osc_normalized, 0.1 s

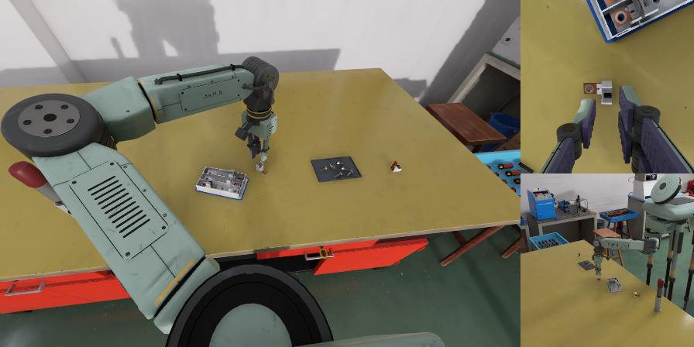R 694 -58 75, 0 0 -100, 71 70 0, 22. Base. Camera 232 -8 541, 63 -7 -77, -11 -99 0

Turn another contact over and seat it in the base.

[0.000, 0.000, -0.020, 0.000, 0.000, 0.000, 0.63, 0.000, 0.000, 0.000]
